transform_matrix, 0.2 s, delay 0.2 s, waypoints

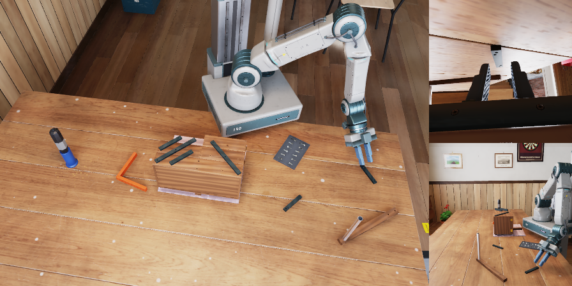R 436 378 798, 74 5 -67, -7 100 0, 28. Base. Camera 996 -430 1937, -57 19 -80, 30 95 0
matrix: -0.665 -0.072 0.743 0.436 -0.048 0.997 0.053 0.378 -0.745 -0.001 -0.667 0.798; gripper: 0.028
base: 0.000 0.000 0.000

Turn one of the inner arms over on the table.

matrix: -0.668 -0.056 0.742 0.436 -0.031 0.998 0.048 0.376 -0.743 0.009 -0.669 0.790
